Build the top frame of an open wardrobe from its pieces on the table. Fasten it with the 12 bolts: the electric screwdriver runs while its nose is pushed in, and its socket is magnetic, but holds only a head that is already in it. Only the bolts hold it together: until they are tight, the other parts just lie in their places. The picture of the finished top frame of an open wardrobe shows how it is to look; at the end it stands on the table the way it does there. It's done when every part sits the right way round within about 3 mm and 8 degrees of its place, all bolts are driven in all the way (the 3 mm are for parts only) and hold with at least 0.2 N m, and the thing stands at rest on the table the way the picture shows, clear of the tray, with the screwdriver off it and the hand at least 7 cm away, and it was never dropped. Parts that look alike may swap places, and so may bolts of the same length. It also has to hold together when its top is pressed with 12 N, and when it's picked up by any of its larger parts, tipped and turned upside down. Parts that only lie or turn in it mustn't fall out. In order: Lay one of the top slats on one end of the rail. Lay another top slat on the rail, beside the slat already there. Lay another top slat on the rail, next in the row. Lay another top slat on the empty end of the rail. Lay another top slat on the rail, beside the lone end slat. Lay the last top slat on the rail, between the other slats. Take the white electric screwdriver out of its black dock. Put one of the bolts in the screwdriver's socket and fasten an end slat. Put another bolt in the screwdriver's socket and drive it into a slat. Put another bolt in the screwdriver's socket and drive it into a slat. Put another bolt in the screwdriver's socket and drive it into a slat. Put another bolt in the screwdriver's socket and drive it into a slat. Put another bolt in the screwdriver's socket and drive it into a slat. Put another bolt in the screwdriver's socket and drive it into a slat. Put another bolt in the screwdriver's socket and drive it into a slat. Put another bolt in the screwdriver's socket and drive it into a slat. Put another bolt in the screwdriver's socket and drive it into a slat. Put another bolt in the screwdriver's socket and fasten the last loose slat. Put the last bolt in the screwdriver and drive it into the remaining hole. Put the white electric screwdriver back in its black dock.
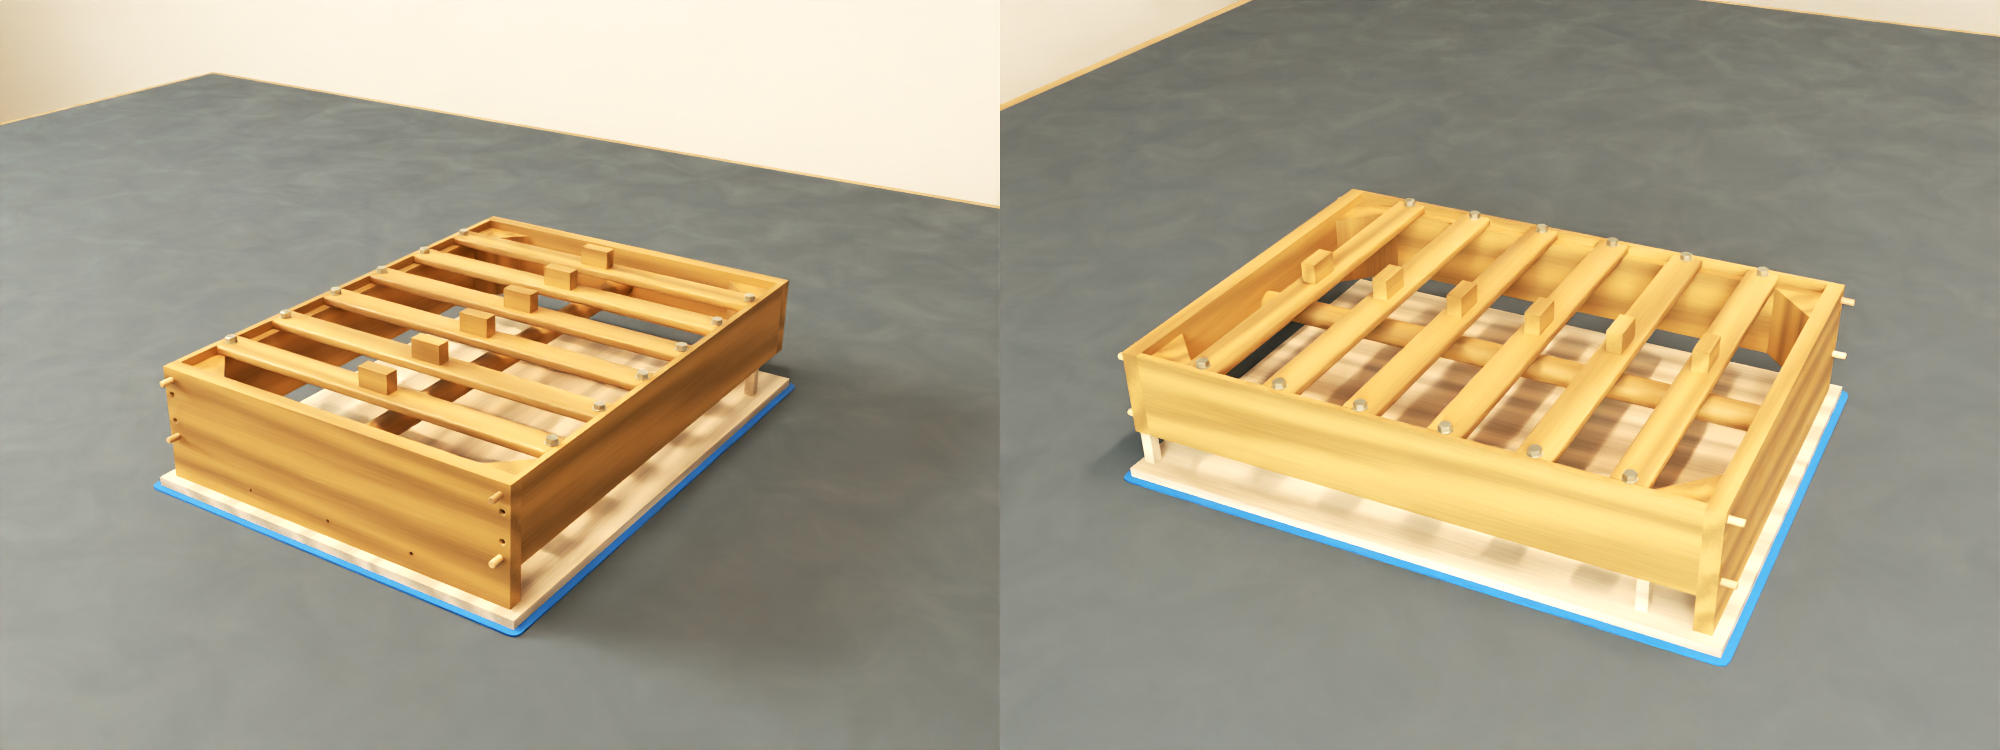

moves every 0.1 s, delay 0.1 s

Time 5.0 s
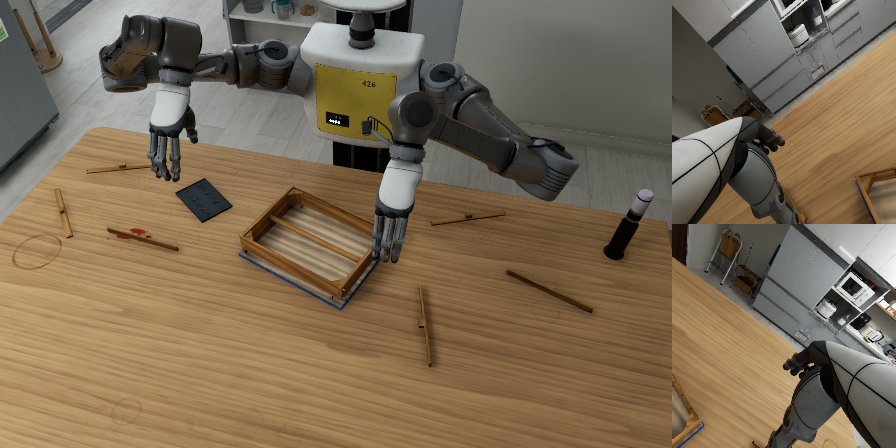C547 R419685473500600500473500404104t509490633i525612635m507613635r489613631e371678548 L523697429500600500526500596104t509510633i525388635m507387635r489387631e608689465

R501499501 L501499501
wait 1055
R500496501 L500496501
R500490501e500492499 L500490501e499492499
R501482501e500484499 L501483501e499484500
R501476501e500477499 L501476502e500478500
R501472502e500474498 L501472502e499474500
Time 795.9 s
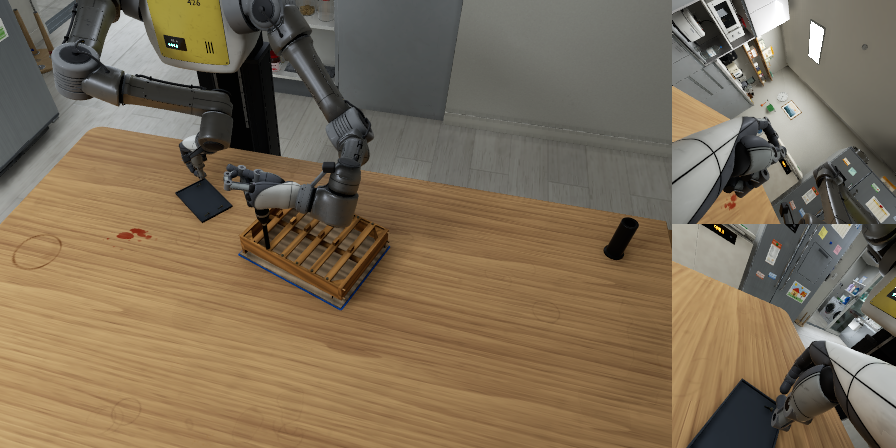C547 R402752536492600502434493575000t518541622i519561624m507547580r489543571e348671535 L447694476434485574573512568000t525418620i525415602m506465563r487467558e508722542

hold
hold
hold
hold
L499502501
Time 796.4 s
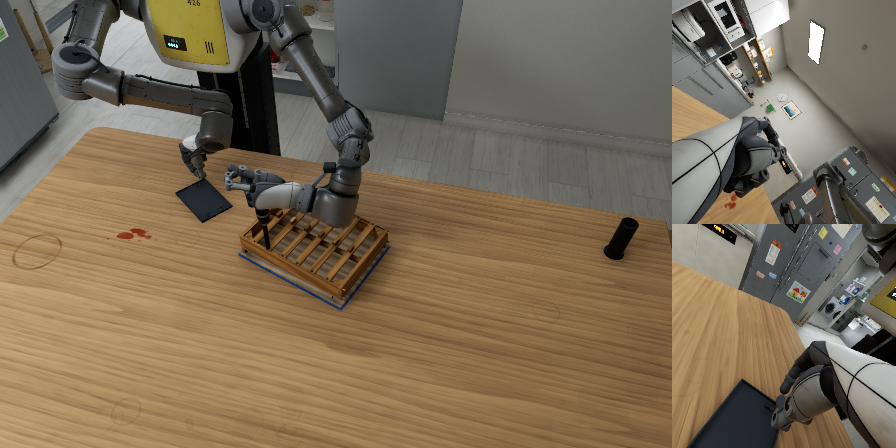C547 R402752536492600502434493575000t518541622i519561624m507547580r489543571e348671535 L447694476434485574573512568000t525418620i525415602m506465563r487467558e508722542

hold
L500502501
hold
hold
hold
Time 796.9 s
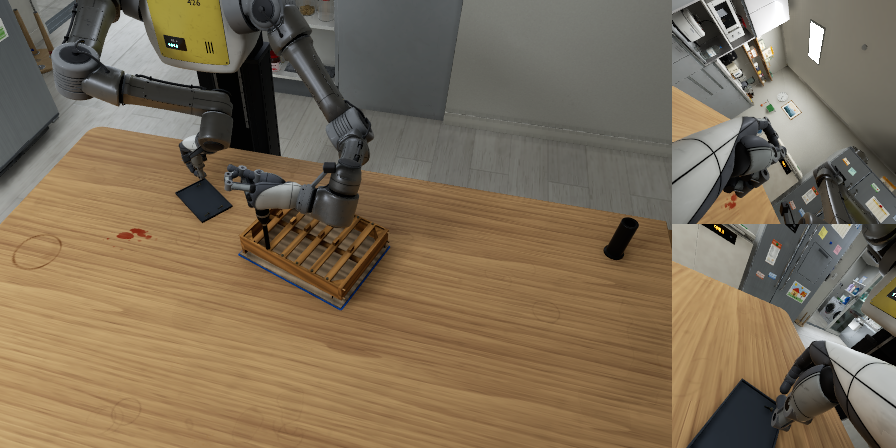C547 R402752536492600502434493575000t518541622i519561624m507547580r489543571e348671535 L447694476434485574573512568000t525418620i525415602m506465563r487467558e508722542

hold
hold
hold
L499502501
hold
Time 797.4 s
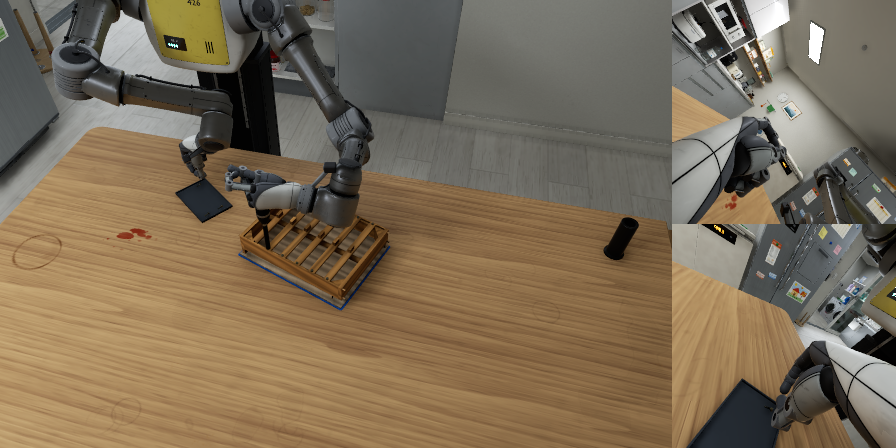C547 R402752536492600502434493575000t518541622i519561624m507547580r489543571e348671535 L447694476433485573572513568000t525418620i525415602m505464563r487467559e509722542

hold
hold
hold
hold
hold
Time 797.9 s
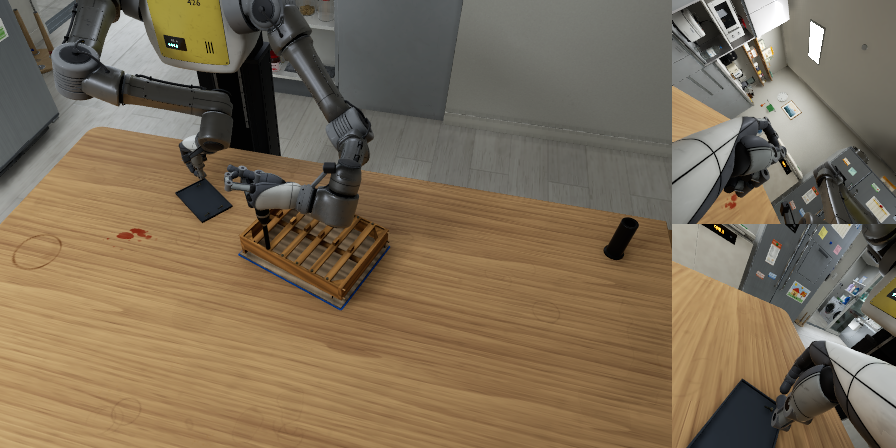C547 R402752536492600502434493575000t518541622i519561624m507547580r489543571e348671535 L447694476434485574573512568000t525418620i525415602m506464563r487467559e508722542

hold
hold
hold
hold
hold
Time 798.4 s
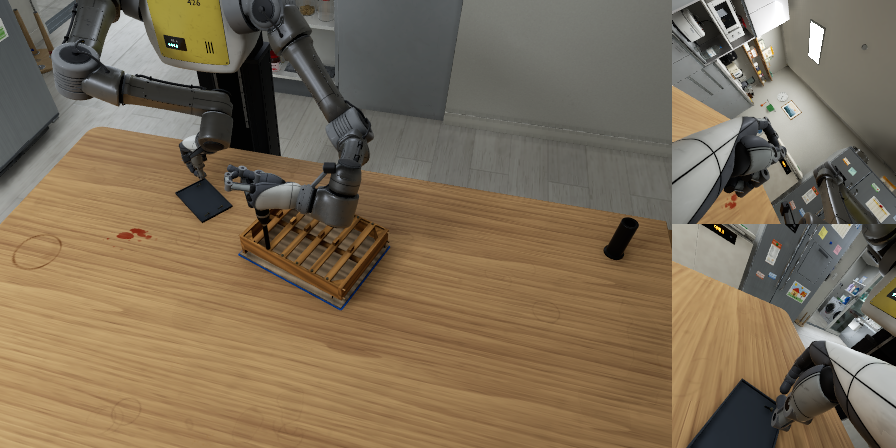C547 R402752536492600502434493575000t518541622i519561624m507547580r489543571e348671535 L447694476434485574573512568000t525418620i525415602m506464563r487467559e508722542

hold
hold
hold
hold
hold
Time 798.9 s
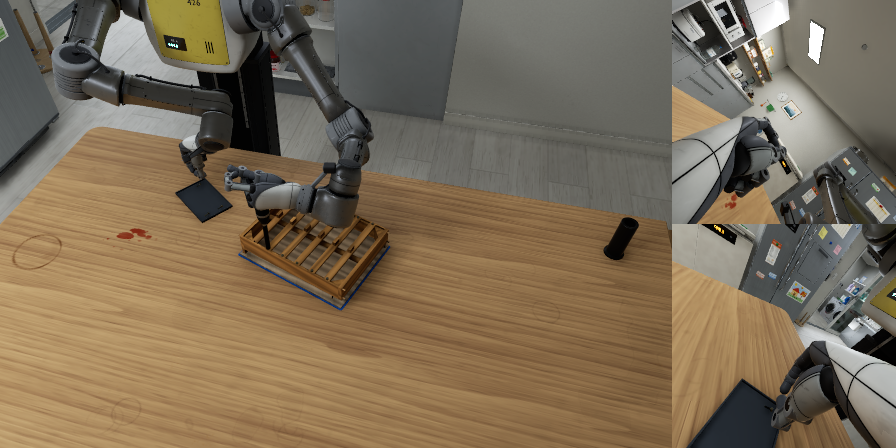C547 R402752536492600502434493575000t518541622i519561624m507547580r489543571e348671535 L447694476434485574573512568000t525418620i525415602m506464563r487467559e508722542

hold
hold
hold
hold
L500500500
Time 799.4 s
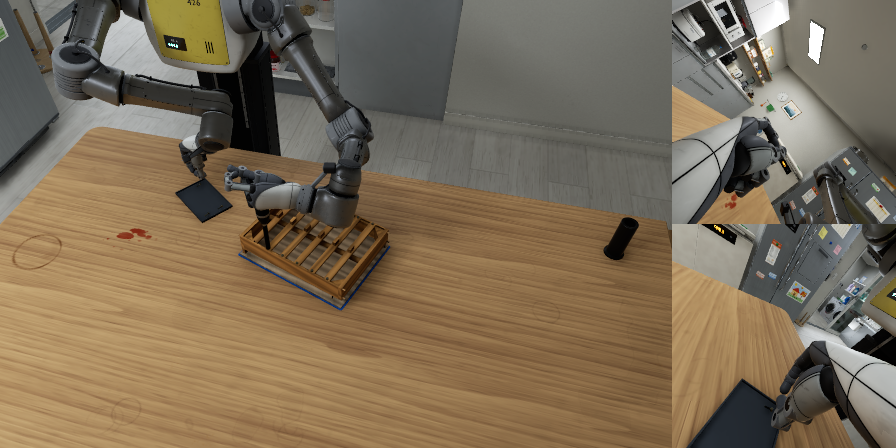C547 R402752536492600502434493575000t518541622i519561624m507547580r489543571e348671535 L447694476434485574573512568000t525418620i525415602m506464563r487467559e508722542

L499498500
L500497500
L500497500
L501497500
L500496501
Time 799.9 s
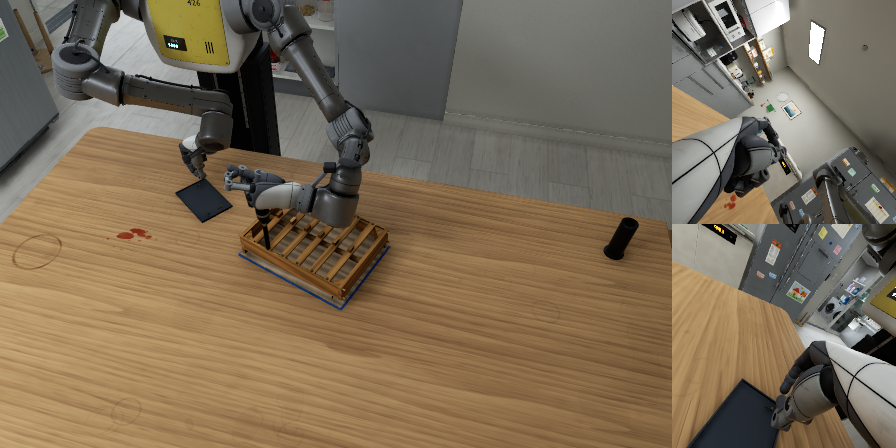C547 R402752535492600502434493575000t518541622i519561624m507547580r489543571e348671535 L447694476434485573573512568000t525418620i525415602m505465563r487467559e508722542

L500495502
L499494502
L499493502
R499500502 L499494502
L499495502
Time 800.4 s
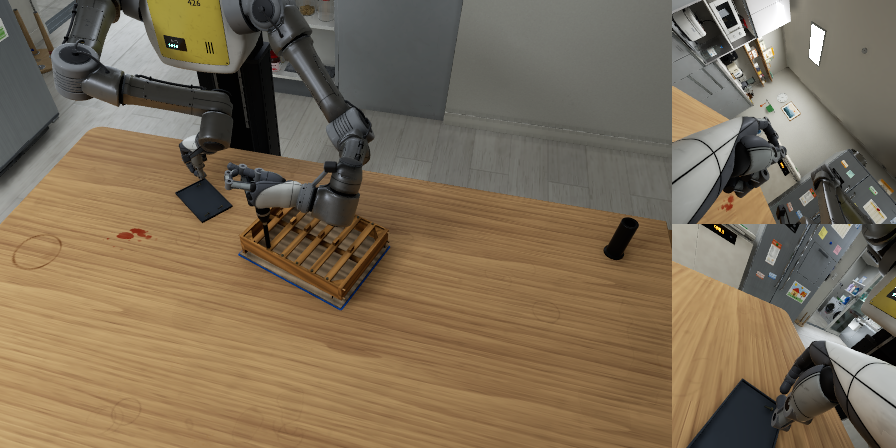C547 R402752535492600502434493575000t518541622i519561624m507547580r489543571e348671535 L448692476434483573572512568000t525418620i525415602m505465563r487467558e509722542

hold
hold
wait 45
R499504501500499500500
R498511500500498500500
R497516500500497500500
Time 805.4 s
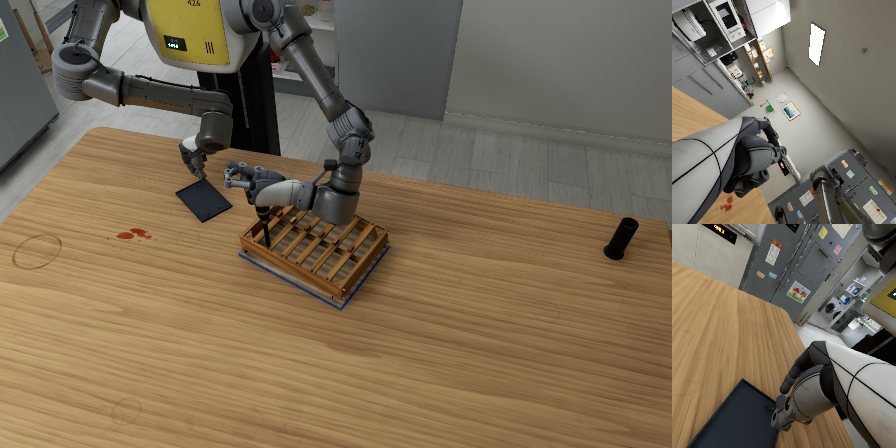C547 R402753535492600502434493575000t518541622i519561624m507547580r489543571e348671535 L448691476434483573572512568000t525418620i525415602m505465563r487467558e509722542

R497518500499496500500
R498516500499497500500
R499513501
R500509501500499500500
R499507501
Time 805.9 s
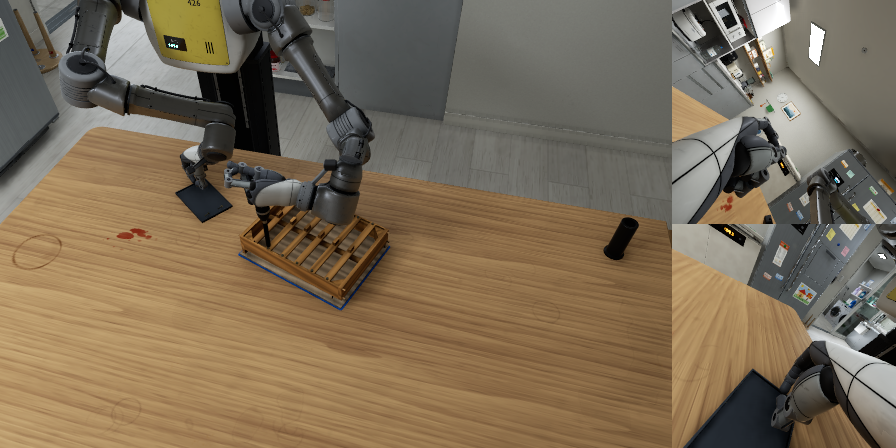C547 R401761535492600502431493572000t518541622i519561624m507547580r489543571e350677536 L448691476434483573572512568000t525418620i525415602m505465563r487467558e509722542

R499504501
R499502501
hold
Ri500499500
hold
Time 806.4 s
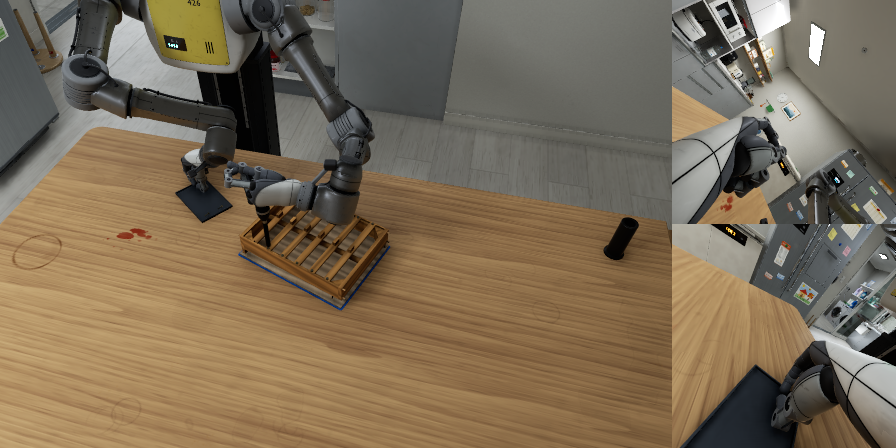C547 R401764535492600502430493571000t518541622i519560624m507547580r489543571e350679536 L448691476434483573572512568000t525418620i525415602m505465563r487467558e509722542

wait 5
Ri499500500
R499500502
Rt500502501i500497500
R499501501t501504501i501495500
Rt501504500
Ri500498499
Rt501506497i501494497m500500497r500500498
Rt501507497i501493497r500500497
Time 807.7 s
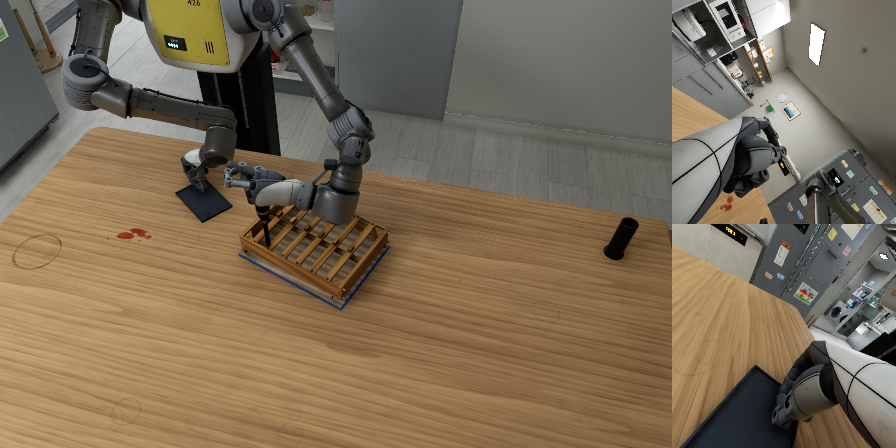C547 R401764535492600502430493571000t518544623i520557624m507547580r489543571e350679536 L448691476434483573572512568000t525418620i525415602m505465563r487467558e509722542

Rt501506498i501495498m500500496r500500497
Ri501494498m500500497r500500497e496513502
Rm500500497r500500497
Rm500500497r500500497
Rm500500497r500501497
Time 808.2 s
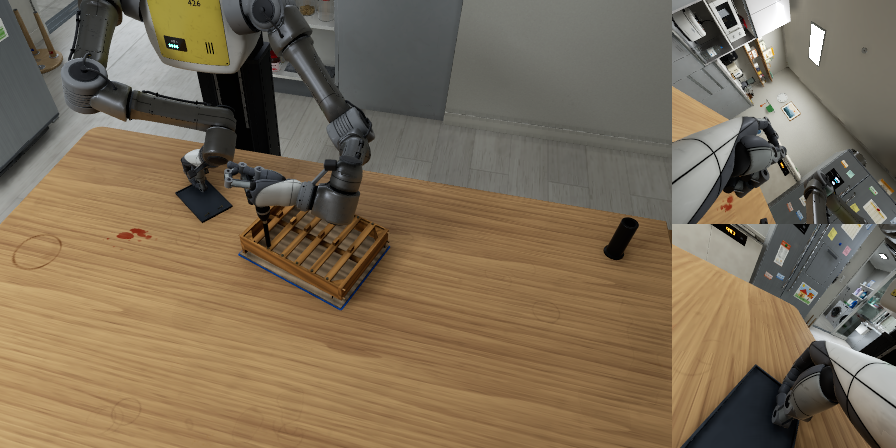C547 R401764535492600502430493571000t519544623i520556624m507547575r489543566e349682536 L448691476434483573572512568000t525418620i525415602m505465563r487467558e509722542

Rm500500497r500501497
Rm500500497r500501497
Rm500500497r500501498
Rm500501497r500501498
Rr500501499
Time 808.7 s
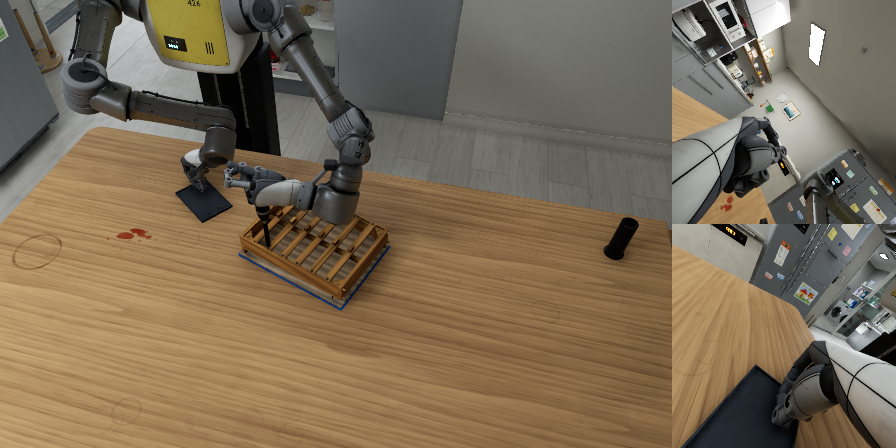C547 R401764535492600502430493571000t519544623i520556624m507547570r489545562e349682536 L448691476434483573572512568000t525418620i525415602m505465563r487467558e509722542

Rr500501499
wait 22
R500498501 L499496501
R500490499e504486498 L498489502
R500484496497501499500e504475496 L495481506
R500486490489506499500 L487479515499502500500
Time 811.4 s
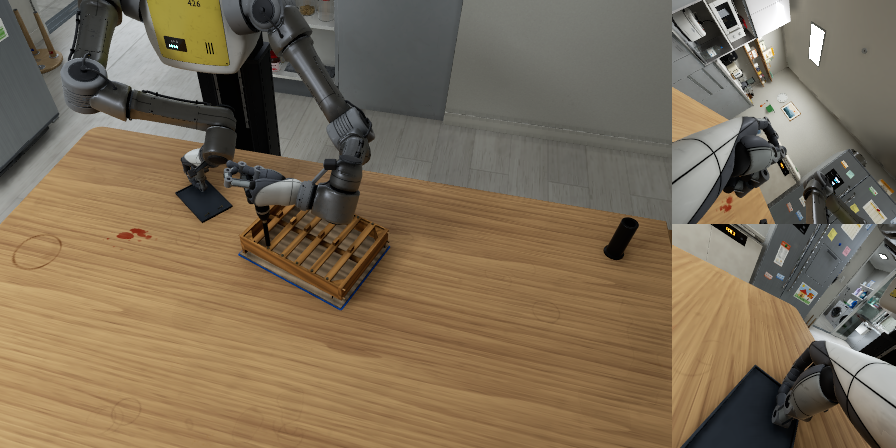C547 R401763535492600502430493571000t519544623i520555624m507548568r489546560e349680536 L447690476434483573572512568000t525418620i525415602m505465563r487467558e509721541

R501492484481510498500 L478480523499504500500
R501496479476513498500 L470480530500506499500
R501497477475514497500t502507497 L466479533500506499500e498502503
R502497477475515496500e491496500 L464479535500506500500
R504496477476515494500 L464478536499506500500
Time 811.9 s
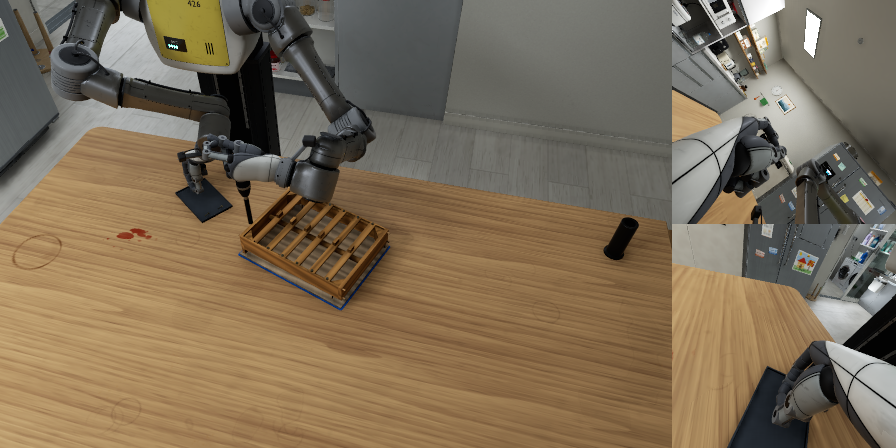C547 R402759524492596472444519580000t519544623i520555624m507548568r489546560e347670535 L436680487440484578577511562000t525418620i525415602m505465563r487467558e510723543

R505495479476516492500 L464480536499507500500
R505494481477516491500 L465480535500506500500
R505492482478516490500 L465479535500506500500e494502492
R505492484479516489500 L465479535500506500500
R505491486479517487500 L464479535500506500500i500507498
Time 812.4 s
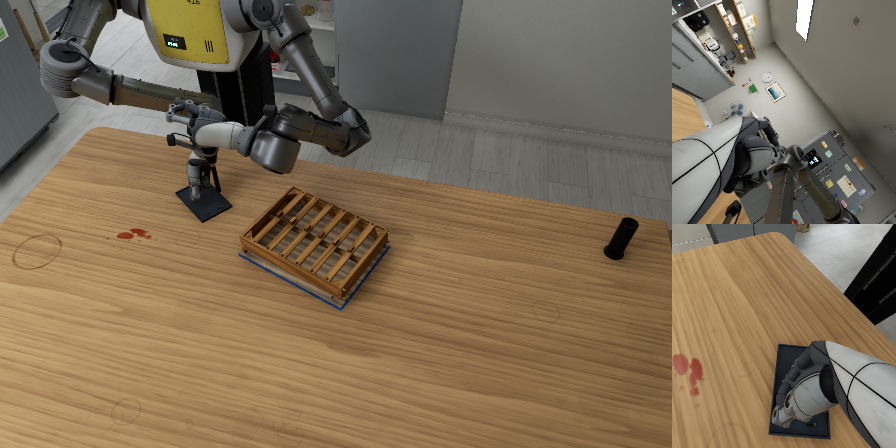C547 R404755512490578438472557577000t519544623i520555624m507548568r489546560e341669535 L419670505449483584584512553000t525418620i525415602m505465563r487467558e507724542

R505490486479517486500 L465479535500506500500
R504490488480517485500 L468482532499506500500
R505490490481516484500 L474488526499505500500
R504490491482516483500 L482498517
R504490492483516483500 L491506510
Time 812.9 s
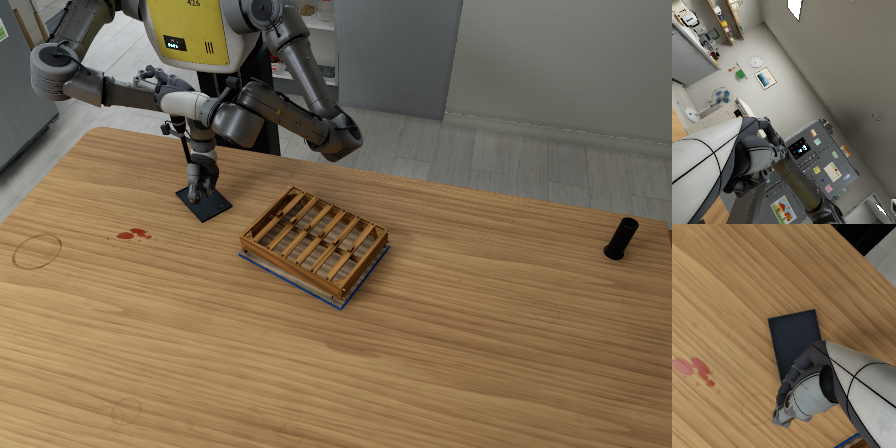C547 R407750504484556419510583555000t519544623i520555624m507548568r489546560e335672535 L403661521459483590589513543000t525418620i525415601m505465563r487467558e500723537

R504490494484515482500
R503490496484515480500 L499501502
R502490497484514479500
R501490498484514479500t502507497 L498499502
R501489500485514479500
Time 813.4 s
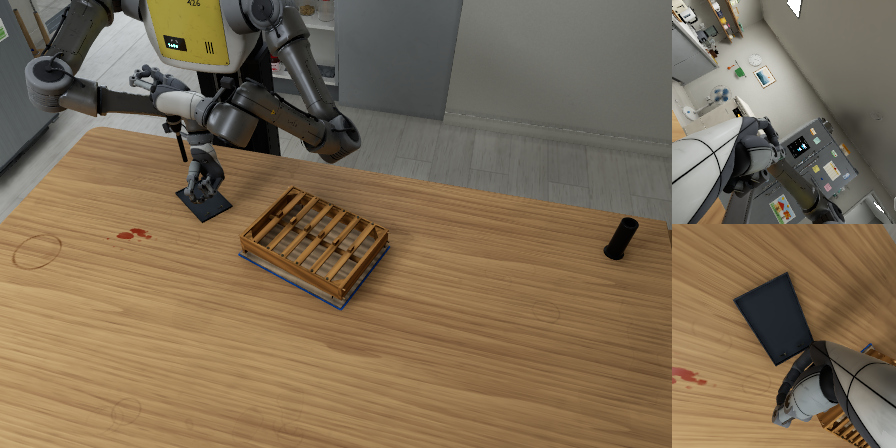C547 R409744500476539411550584523000t519544623i520556624m507548568r489546560e327682538 L401663523459483590589512543000t525418620i525415601m505465563r487467558e500724538

R501490502485513478500
R500490504485512477500
R499491505486511477500t502507497
R499491507486510476500t502507497e488533516
R498491508486509476500t502507497
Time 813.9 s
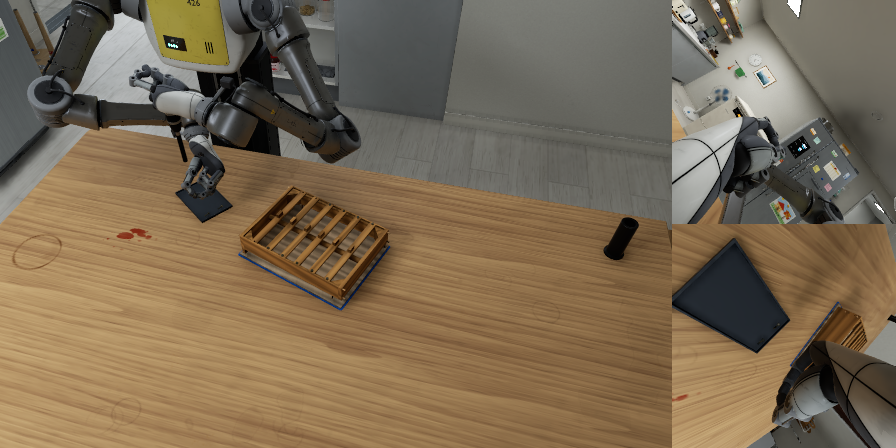C547 R409739500468529410580559491000t519544623i520556624m507548568r489546560e321699544 L401663523459483590589512543000t525418620i525415601m505465563r487467558e500724538

R497490511486508475500
R496490512487508475500
R495489513487507475500
R496487512487505477500e492526520
R497483510490504484500t502506497
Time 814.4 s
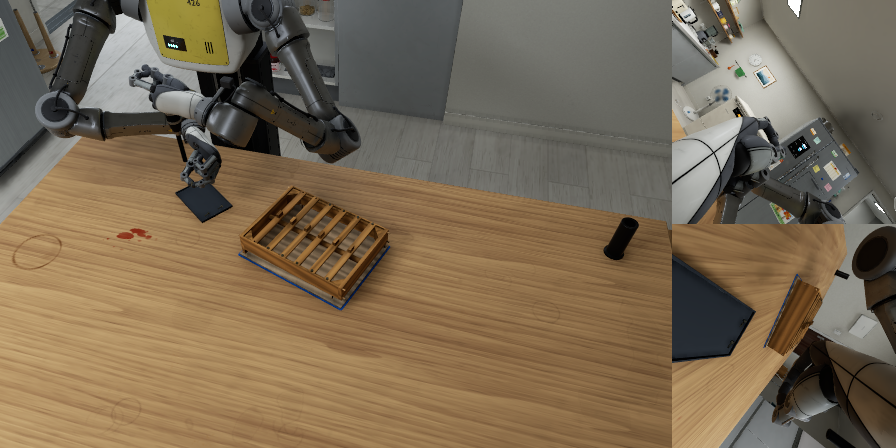C547 R408733505467524409594514469000t519545623i520556624m507548568r489546560e316716554 L401663523459483590589512543000t525418620i525415601m505465563r487467558e500724538

R497480507494502492500t502506497
R498478504497501497500t502506497
R499481502t502506497
R499489501t502506497
Rt502506497
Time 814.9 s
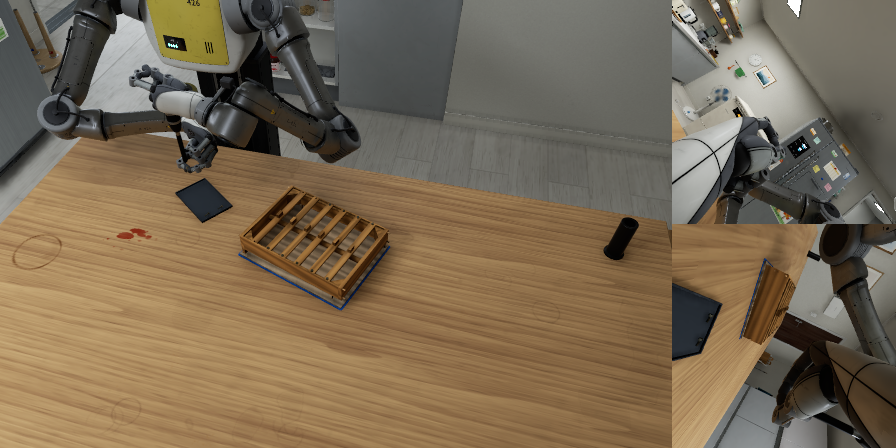C547 R407724508467521408594496466000t519545623i520555624m507548568r489546560e315719556 L401663523459483590589512543000t525418620i525415601m505465563r487467558e500725538

Rt502506497
Rt502507497
Rt502507497
Rt502506497
Rt502506497
Rt502506497
Rt502507497
Rt502507497
Rt503506497
Rt503506497
Rt503506498
Rt503506498
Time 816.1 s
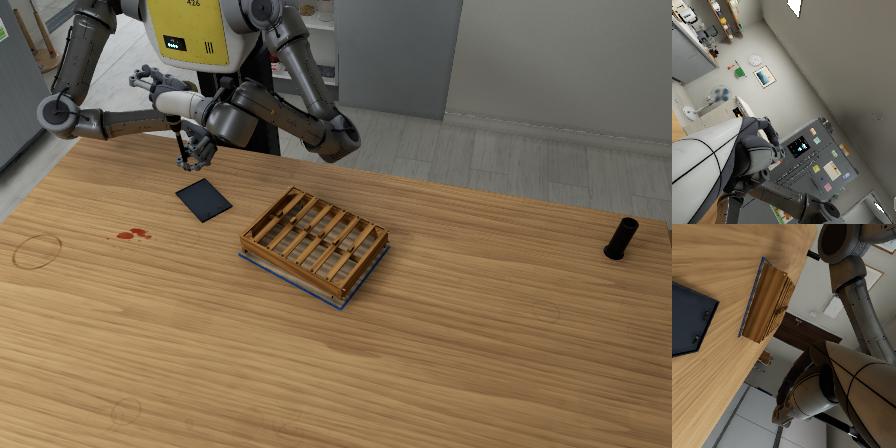C547 R407723508467521408594496465000t519544622i520555624m507548568r489546560e315718556 L401663523459483590589512543000t525418620i525415601m505465563r487467558e500724538

Rt503506498
Rt503506497i501495497
Rt503506497
Rt503506497
Rt502506498
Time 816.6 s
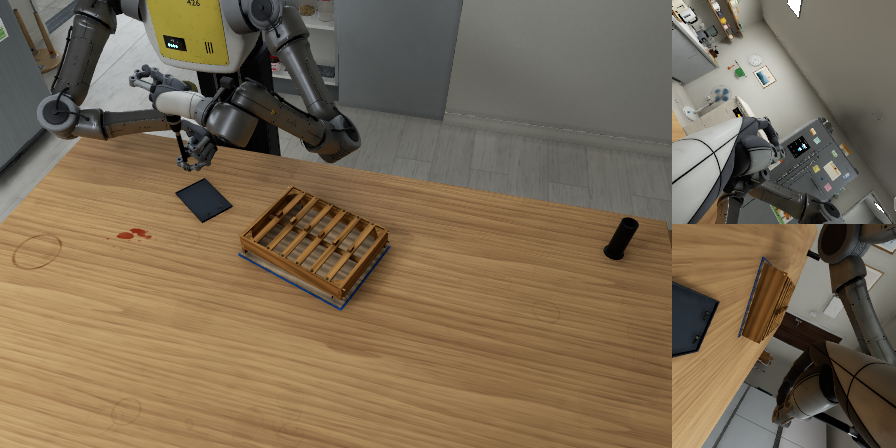C547 R407723508467521408594496465000t519545623i520556624m507548568r489546560e315718556 L401663523459483590589512543000t525418620i525415601m505465563r487467558e500724538

Rt502506498
Rt502506498
Rt503506497
Rt503506497
Rt503506497
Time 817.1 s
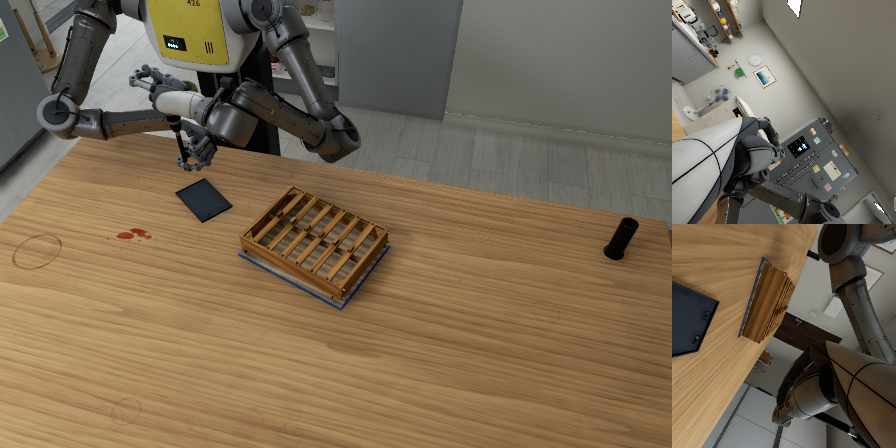C547 R407723508467521408594496465000t519545623i520556624m507548568r489546560e315718556 L401663523459483590589512543000t525418620i525415601m505465563r487467558e500724538

Rt503506498
Rt503506498
Rt503506498
Rt503506497
Rt503506497
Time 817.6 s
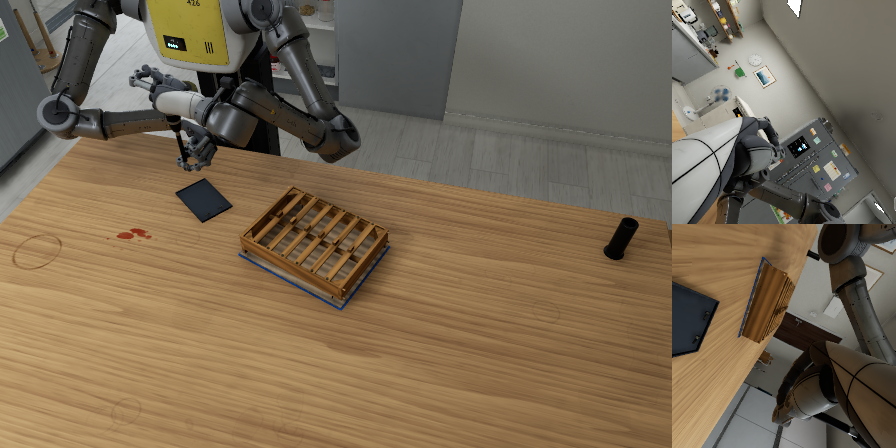C547 R407723508467521408594496465000t519545623i520556624m507548568r489546560e315718556 L401663523459483590589512543000t525418620i525415601m505465563r487467558e500724538

Rt503506497
Rt503506498
Rt503506498
Rt503506498
Rt503506497
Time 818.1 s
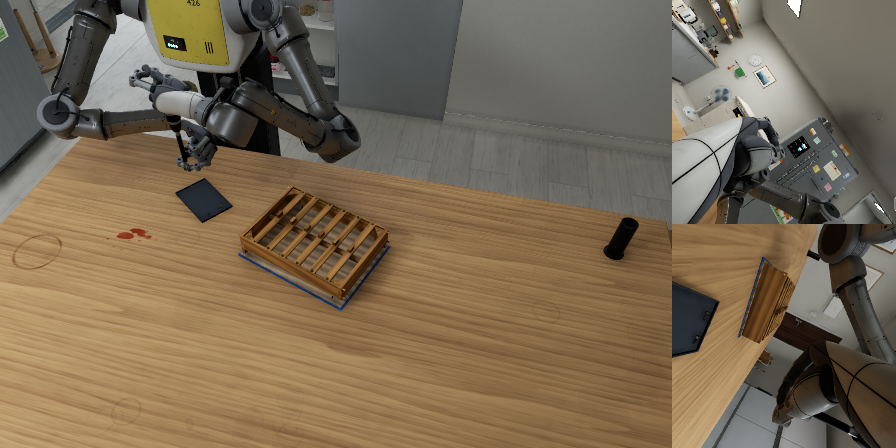C547 R407723508467521408594496465000t519545623i520556624m507548568r489546560e315718556 L401663523459483590589512543000t525418620i525415601m505465563r487467558e500724538

Rt503506497
Rt503506497
Rt503506498
Rt503506498
Rt503506497
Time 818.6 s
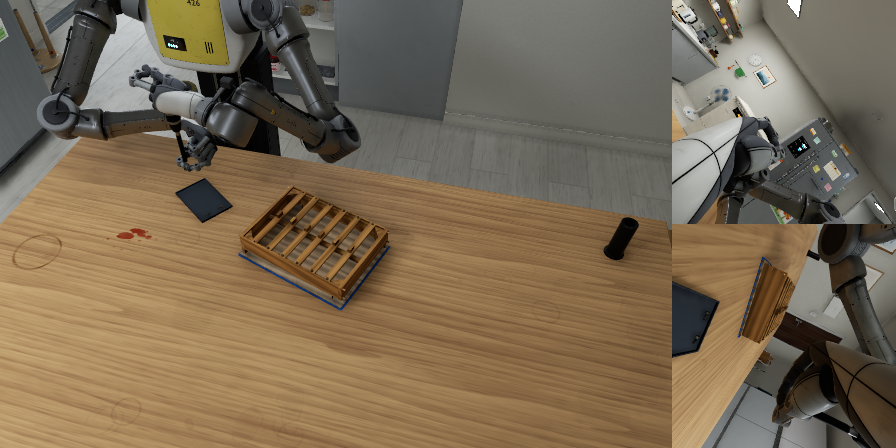C547 R407723508467521408594496465000t519545623i520556624m507548568r489546560e315718556 L401663523459483590589512543000t525418620i525415601m505465563r487467558e500724538

Rt503506497
Rt503506497
R500498501501500499500t503506498
R499494502502499495500t503506498e495497500
R499490503503498492500t503506497
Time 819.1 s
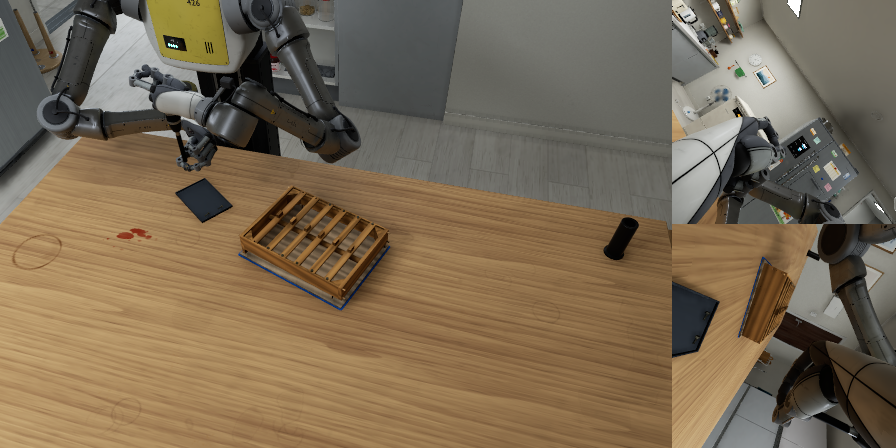C547 R407723508467521408594496465000t519545623i520556624m507548568r489546560e315718556 L401663523459483590589512543000t525418620i525415601m505465563r487467558e500724538

R498491502502498493500t503506497
R499494502t503506497
Rt503506498
R500497501t503506498
R500497501t503506497
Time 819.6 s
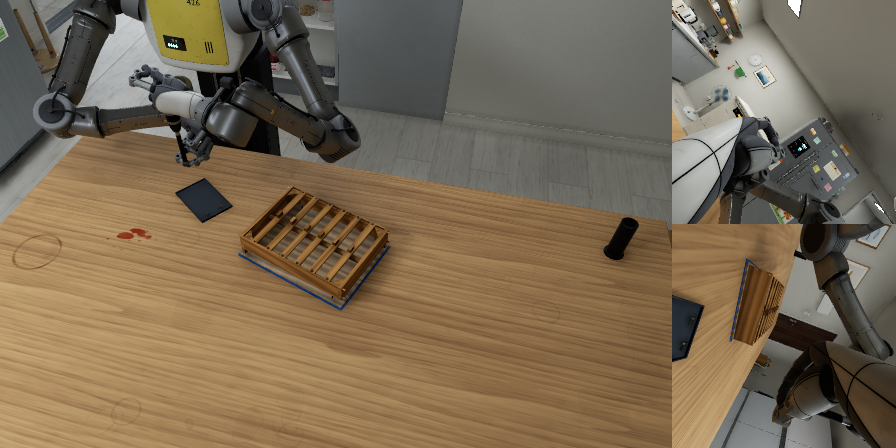C547 R407720508471527408594489467000t519545623i520556624m507548568r489546560e313718557 L401663523459483590589512543000t525418620i525415601m505465563r487467558e500724538

R500497501t503506497
R500496501t503506497
Rt503506498
Rt503506497
Rt503506497
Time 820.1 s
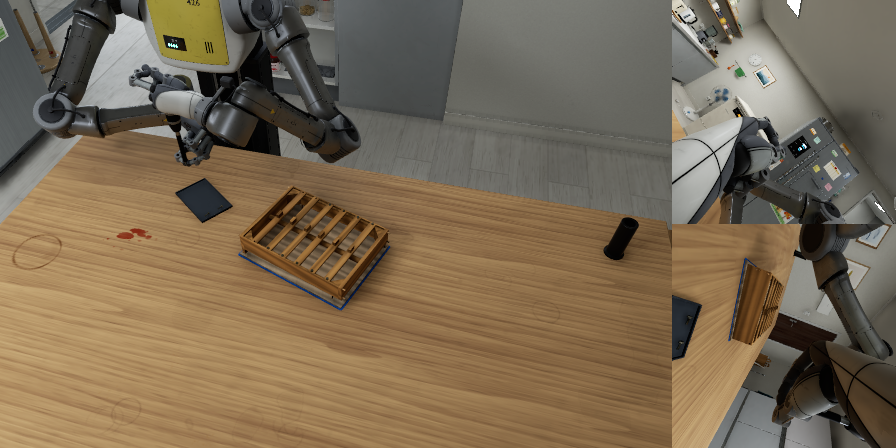C547 R407719508471526408594490467000t519545623i520556624m507548568r489546560e313717556 L401663523459484590589513543000t525418620i525415601m505465563r487467558e500724537

R499499502t503506497
R499501502t503506497
R499503502t503506497
R499504502t503506497
R499504501t503506497
R499505501t503506497
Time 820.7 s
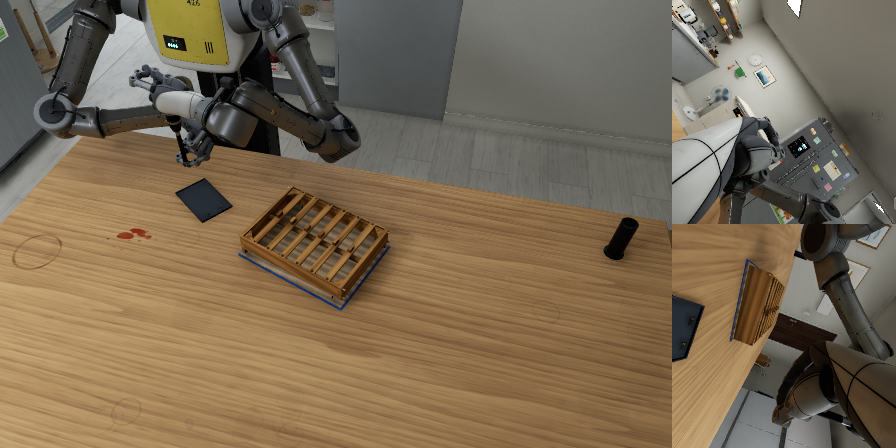C547 R407721508471526408594489467000t519545623i520556624m507548568r489546560e313718557 L401663523459483590589512543000t525418620i525415601m505465563r487467558e500724538

R499507501t503506497
R500508502t503506497
R500506501t503506497
R499502501t503506497
Rt503507497
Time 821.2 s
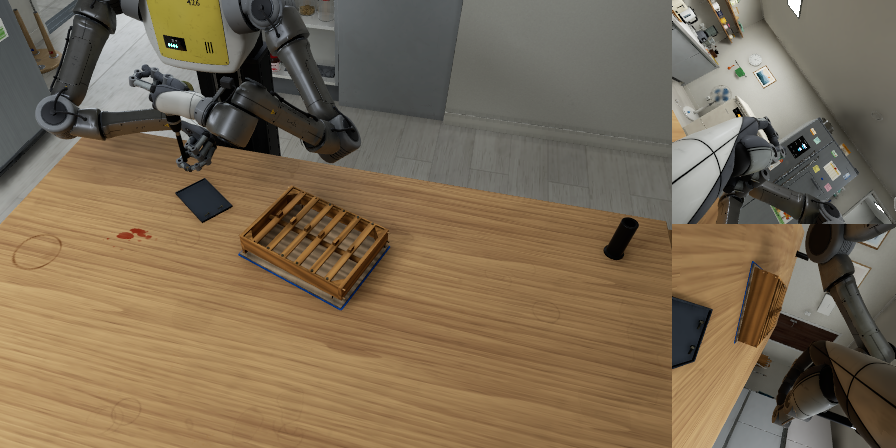C547 R407724508471526408594489467000t519544623i520556624m507548568r489546560e313720558 L401663523459483590589512543000t525418620i525415601m505465563r487467558e500724538

Rt503507497
Rt503507497
Rt503506497
Rt503506497
Rt503507497
Rt503507497
Rt503507497
Rt503507497
Rt503507497
Rt503507497
Rt503507497
Rt503507497
Rt503507497
Rt503507497
Rt503507497
Rt503507497
Rt503507497
Rt503507497
Rt503507497
Rt503507497
Rt503507497
Rt503507497
Rt503507497
Rt503507497
Rt503507497
Rt503507497
R500497501500501500500t503507497
R501491501500505500500t503507497e510498494
R501486502500507500500t503507497
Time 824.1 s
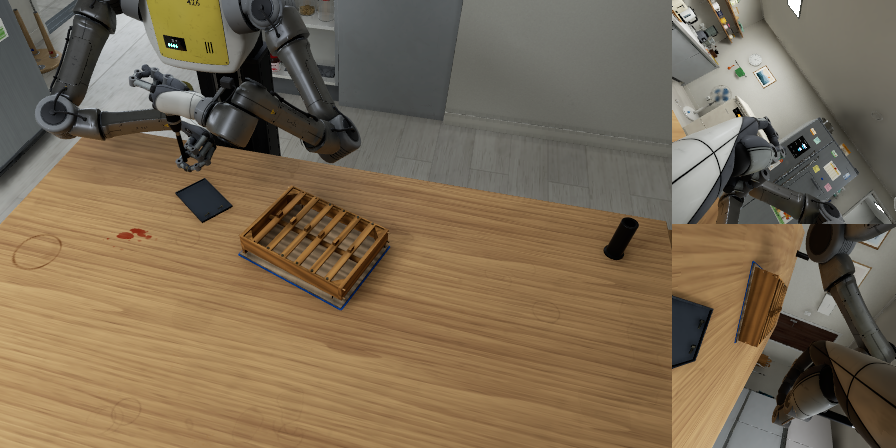C547 R407724508471527408594490467000t519544623i520556624m507548568r489546560e313720558 L401663523459483590589512543000t525418620i525415601m505465563r487467558e500724538

R501488502t503507497
R500493502t503507497
R499496501t503507497
R499496501t503507497
Rt503507497
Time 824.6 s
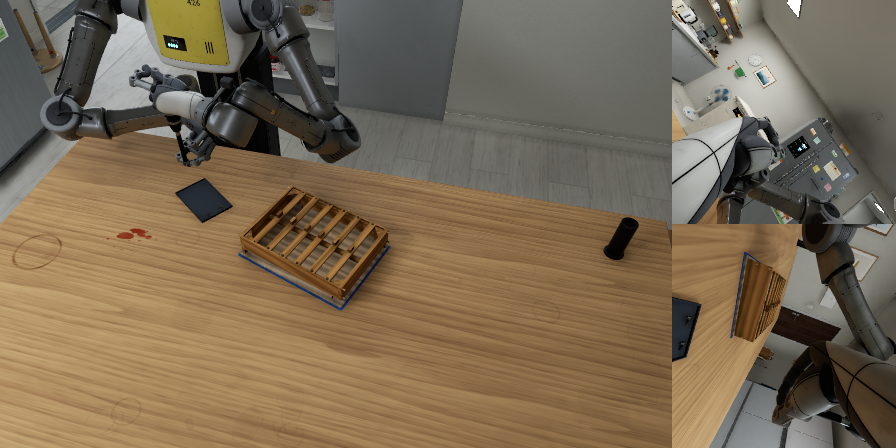C547 R407720508465527410592490461000t519544623i520556624m507548568r489546560e317719556 L401663523459483590589512543000t525418620i525415601m505465563r487467558e500724538

R500496501t503507497
Rt503507497
R499497501t503507497
R499497501t503507497
Rt503507497
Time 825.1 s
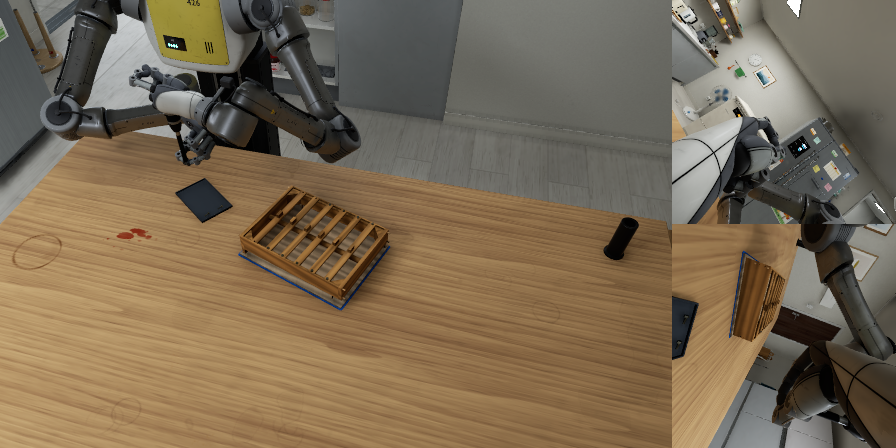C547 R407719508465527410592490461000t519544623i520556624m507548568r489546560e317719556 L401663523459483590589513543000t525418620i525415601m505465563r487467558e500724537

R500500501t503507497
R500501502t503507497
R499503502t503507497
R498504502t503507497
R498505502t503507497
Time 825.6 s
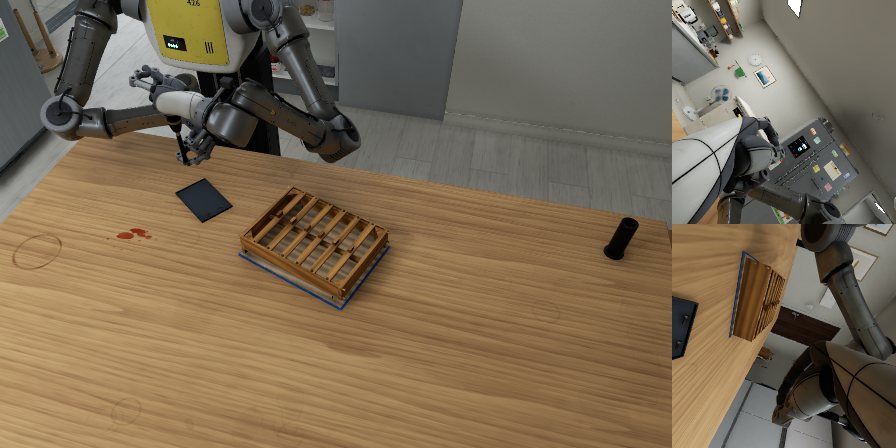C547 R407719508465527410592489461000t519544623i520556624m507548568r489546560e317719556 L401663523459483590589512543000t525418620i525415601m505465563r487467558e500725538

R499506502t503507497
R499509501t503507497
R499508501t500506498
R499505501i500494497
hold
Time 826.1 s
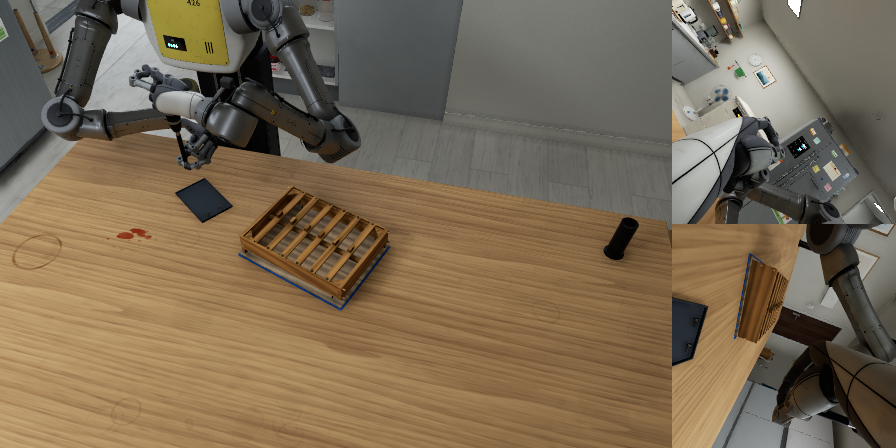C547 R407723508465527410592490461000t519545622i520555623m507548568r489546560e317721558 L401663523459483590589512543000t525418620i525415601m505465563r487467558e500725538

Ri501495498
Rt501505498m500500501r500500501
Rm500500502r500500502
Rt500504498i500496498m500500503r500499503
Ri500497498m500499504r500499504
Rm500499504r500499503
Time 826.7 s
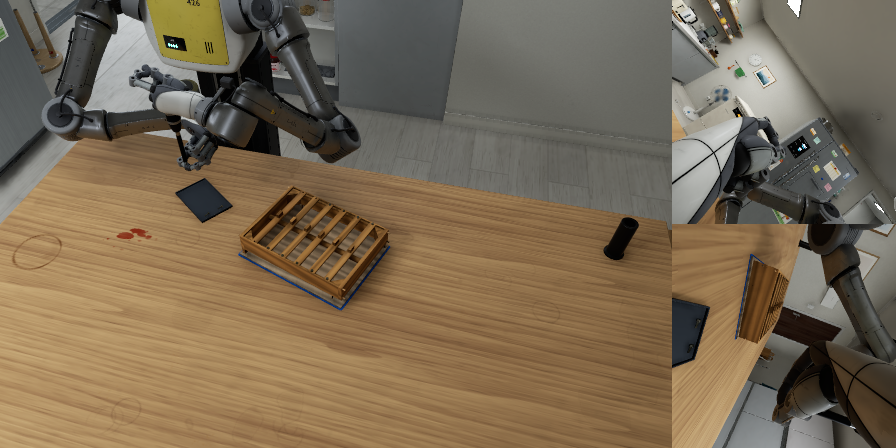C547 R407724508465527410592490461000t519546622i520555624m507548570r489546563e317721558 L401663523459483590589512543000t525418620i525415601m505465563r487467558e500724538

Rt501505499i501496498
Rt500506498i501494497m500501500r500500499
Rt500505498i501495497m500501498
Rt500503499i500496498m500500499
Rt500504499i501496498m500500501r500500501
Ri501495498
Rt500503499i501496498
Ri500497498m500500502r500499501
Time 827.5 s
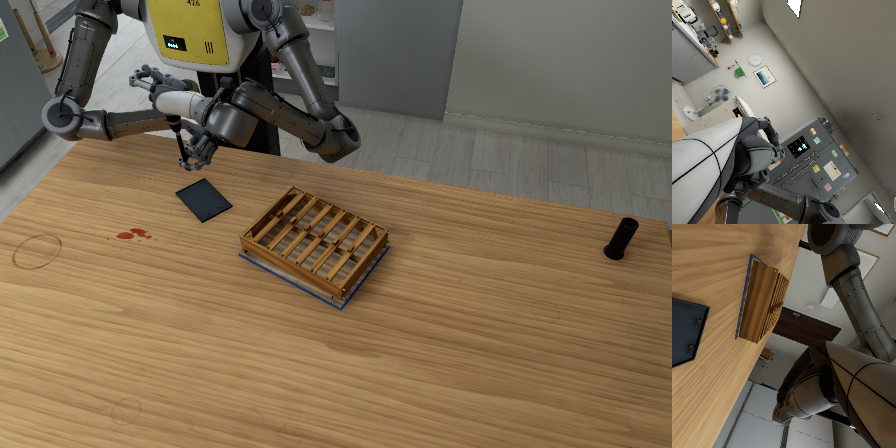C547 R407724508465527410592490461000t519547623i520555624m507548573r489545565e317721558 L401663523459483590589512543000t525418620i525415601m505465563r487467558e500724538

Rt500502499m500500502r500499502
Rt500503499m500500503r500499502
Rt500504499i501495498m500500501r500500501
Rt500504498m500500499r500500499
hold
Rt500502499i500497498m499500500r500501500
Rt500503499i500496498r500500501
Rt501504499i501496498m500500501
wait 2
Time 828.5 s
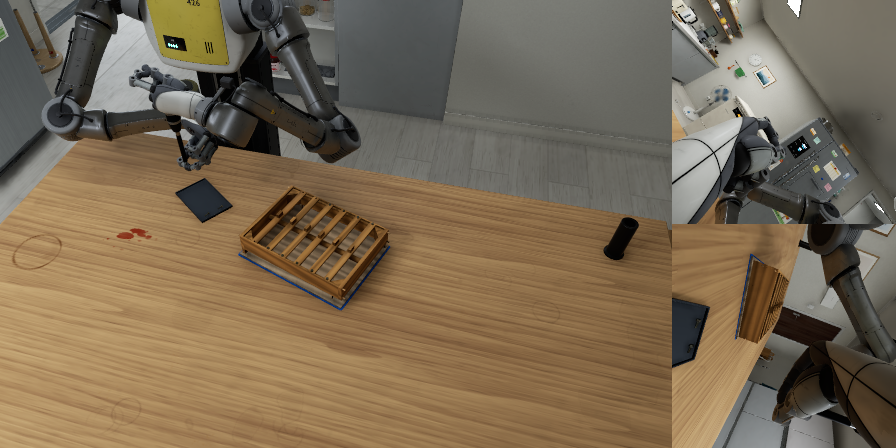C547 R407724508465527410592490461000t519546622i520555624m507547575r489544567e317721558 L401663523459483590589512543000t525418620i525415601m505465563r487467558e500724538

Rt500503499i500497498
Rm500500501
Rr500500501
Ri501496498
Rt500504499
Rm500500499r500500499
Rt500503499
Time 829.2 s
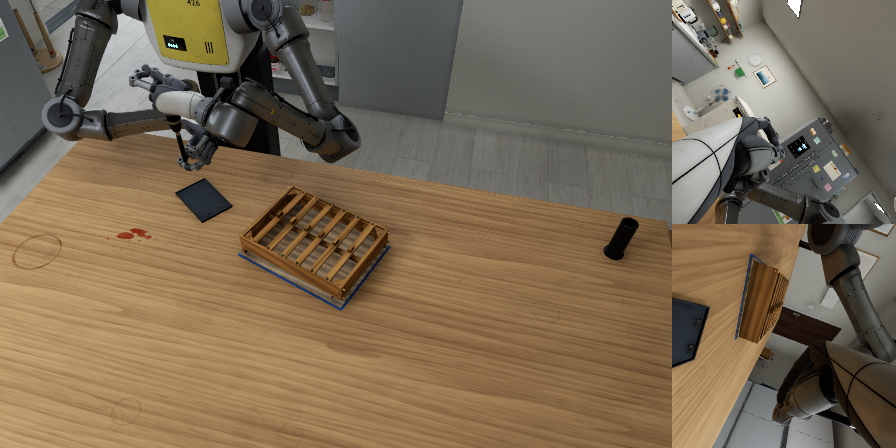C547 R407724508465527410592490461000t519547623i520556624m507547576r489544567e317721558 L401663523459483590589512543000t525418620i525415601m505465563r487467558e500724538

Rt500502499m499500500
Ri500497499m500500501r500500501
Ri500496498
Rt500503499m500500501
hold
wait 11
